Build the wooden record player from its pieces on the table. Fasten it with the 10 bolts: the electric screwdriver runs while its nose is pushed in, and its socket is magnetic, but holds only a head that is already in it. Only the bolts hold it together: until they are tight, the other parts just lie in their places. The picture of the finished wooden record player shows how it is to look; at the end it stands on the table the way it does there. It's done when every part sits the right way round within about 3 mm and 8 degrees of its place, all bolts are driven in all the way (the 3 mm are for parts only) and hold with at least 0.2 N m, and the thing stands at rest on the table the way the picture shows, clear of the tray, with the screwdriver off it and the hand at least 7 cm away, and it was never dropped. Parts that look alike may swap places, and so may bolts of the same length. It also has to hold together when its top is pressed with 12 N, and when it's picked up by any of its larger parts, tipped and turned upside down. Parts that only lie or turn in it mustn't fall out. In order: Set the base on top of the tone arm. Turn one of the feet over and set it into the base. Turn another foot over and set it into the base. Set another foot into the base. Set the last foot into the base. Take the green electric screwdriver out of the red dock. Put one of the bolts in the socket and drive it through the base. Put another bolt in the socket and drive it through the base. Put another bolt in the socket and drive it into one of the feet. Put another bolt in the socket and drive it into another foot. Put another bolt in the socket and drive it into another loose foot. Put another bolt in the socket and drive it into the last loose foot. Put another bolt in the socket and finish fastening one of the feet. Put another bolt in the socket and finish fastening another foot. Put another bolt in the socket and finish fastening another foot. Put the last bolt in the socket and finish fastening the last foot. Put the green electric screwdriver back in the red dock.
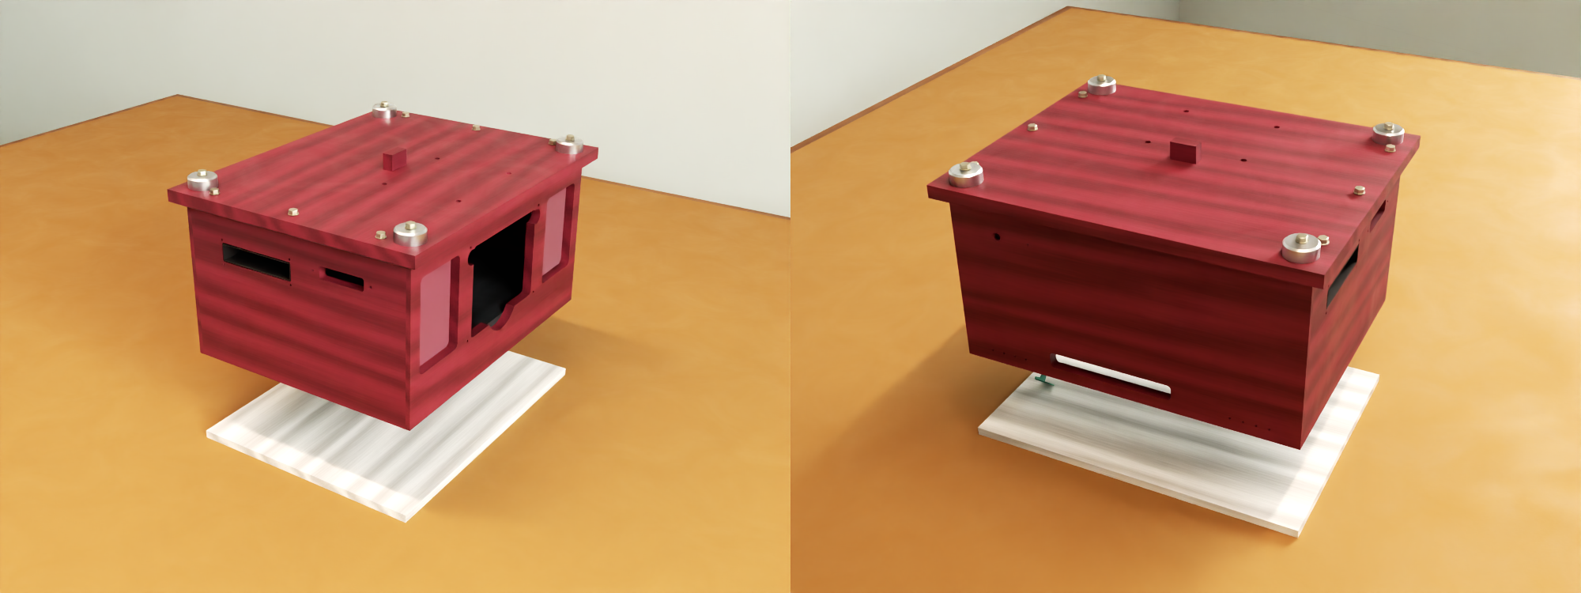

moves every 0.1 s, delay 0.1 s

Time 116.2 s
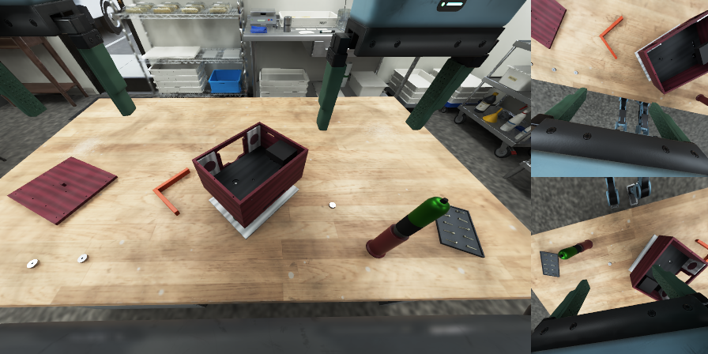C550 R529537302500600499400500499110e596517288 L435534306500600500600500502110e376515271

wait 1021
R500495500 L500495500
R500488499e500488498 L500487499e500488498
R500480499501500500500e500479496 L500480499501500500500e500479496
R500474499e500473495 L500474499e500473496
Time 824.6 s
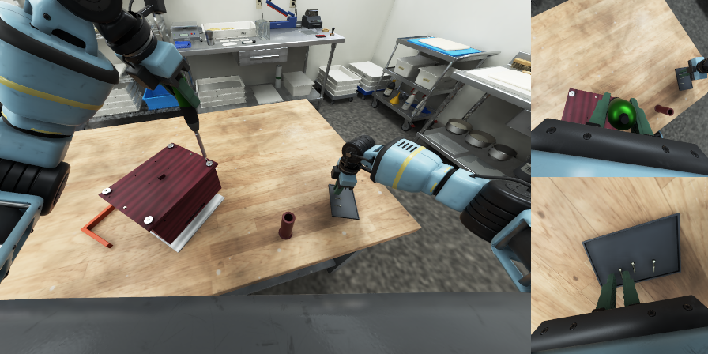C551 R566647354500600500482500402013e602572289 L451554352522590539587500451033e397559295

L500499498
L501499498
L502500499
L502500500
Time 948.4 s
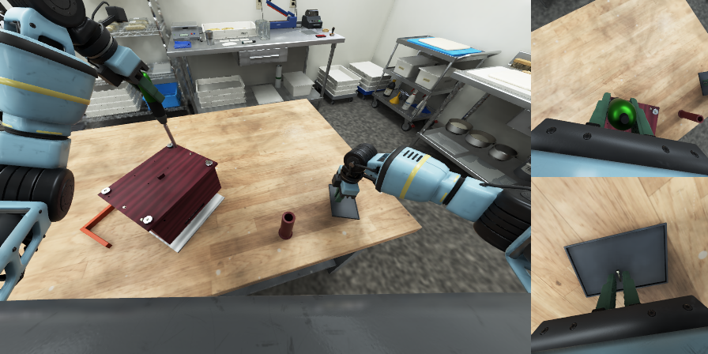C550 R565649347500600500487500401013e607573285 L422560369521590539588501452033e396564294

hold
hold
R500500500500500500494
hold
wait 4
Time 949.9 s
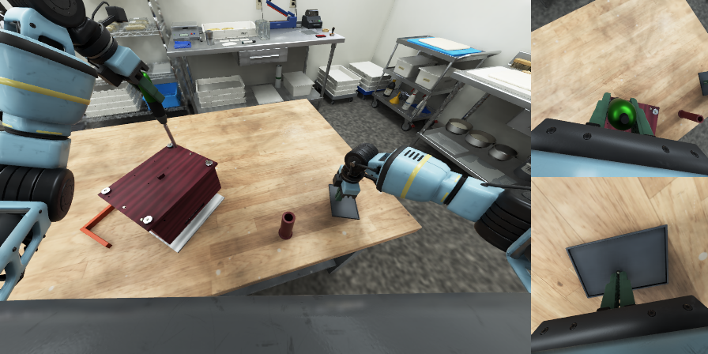C550 R566649347500600500487500401004e607573285 L422560369521590539588501452033e396564294

hold
R500502500
hold
hold
R499501501499500500495
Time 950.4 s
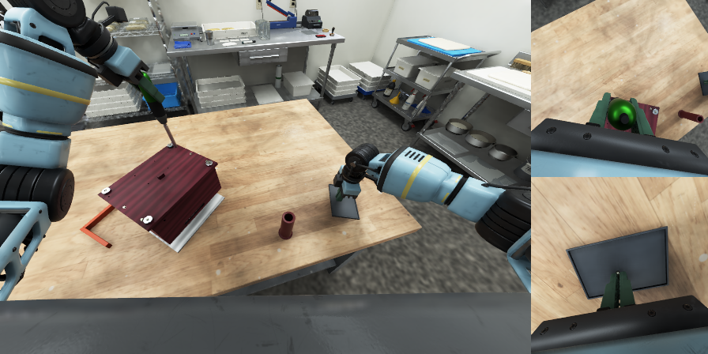C550 R567649347500600500487500401004e607573285 L422560369521590539588501452033e396564294

hold
L500506501
hold
L500505501
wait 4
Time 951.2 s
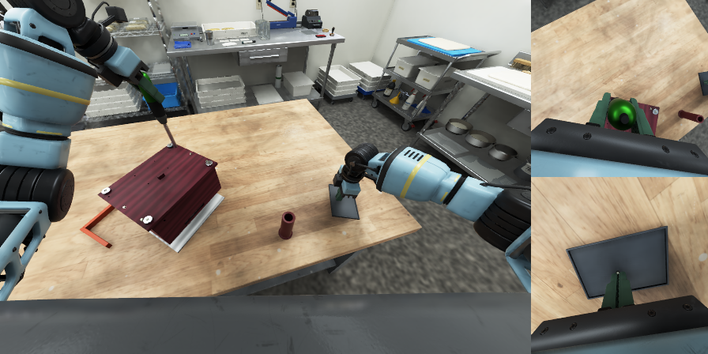C550 R566649347500600500487500401002e607573285 L422560369521590539588501452033e396564294

hold
hold
hold
hold
hold
hold
hold
hold
R500501500
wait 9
R499498500 L501503501
R498493500500499500500 L501499501
R495482500 L501495501e496492500
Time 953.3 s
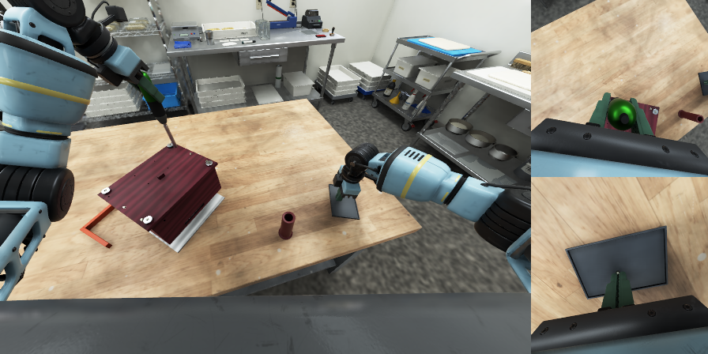C550 R566648347500600500488500401002e607573285 L422559369520590539588501452033e396564294

R492471498501498500500 L500492500
R490467497501491500500 L500486500500500499500e495486500
R490472497500480500500 L499478499e493479500
R488478497499472500500 L502480496e493480499
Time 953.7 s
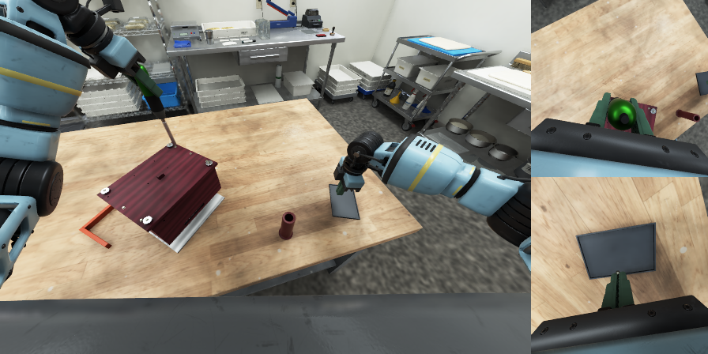C551 R563636346500600501498501400002e609569285 L422555369521590538588500452033e394559294

R485482496499469500500 L510484492500500499500e495486498
R483482496500469502500 L518487489e496489499
R482484495501470505500 L522492487e497492499
R482483495501471509500 L524494487e497493499
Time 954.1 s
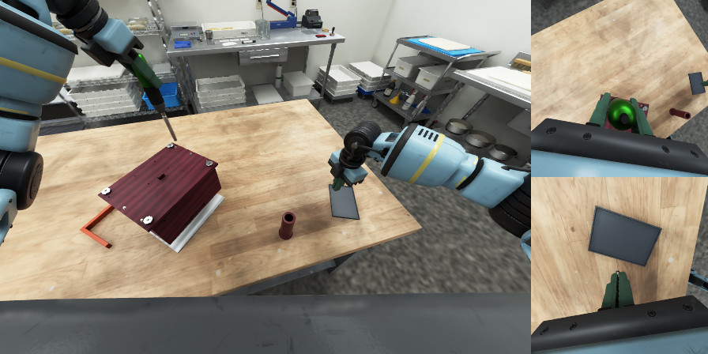C551 R556628344498600500543501410002e608565287 L428549365521590538588500452033e392553294

R482482497501472512500 L523494486e497492499
R479485495501472513500 L523498485e497493499
R477484494502472513500 L524496486e498491499
R476484493503472513500 L524496487e500490500
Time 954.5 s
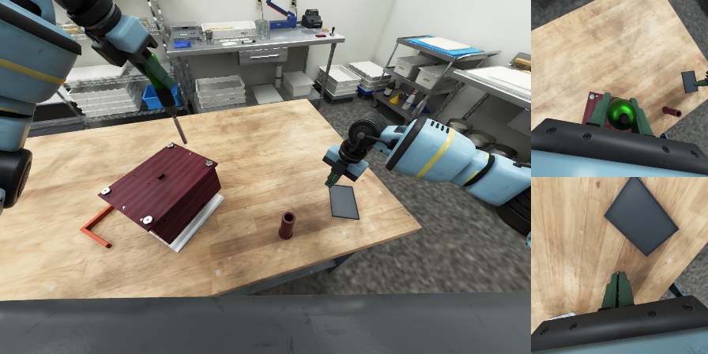C551 R547621343481598498575513436002e609563287 L438547359521590539588500452033e391550293

R475485494506473514500 L524495487e500489501
R475486495507473514500 L523495487e500488501
R475487495508473514500 L523496486e501488500
R474485496509474515500 L524494486500501500500e502485500
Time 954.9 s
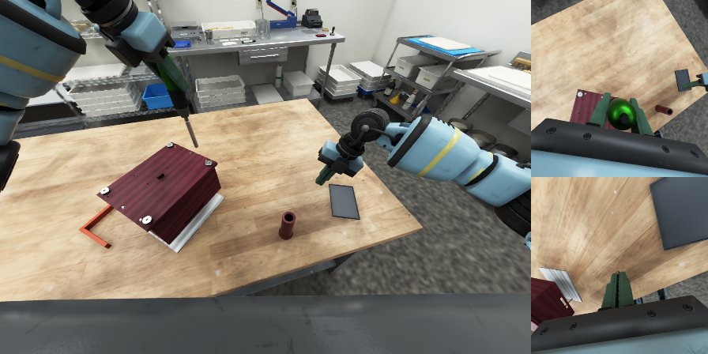C551 R536614340463593495590535473002e609564286 L448545353521590538588500452033e391545293

R474488494510475515500 L524495486e503485501
R475491492511475514500 L524496486e504485501
R475487494513476515500 L525493485e505483501
R474487494514477516500 L524494485e507485502
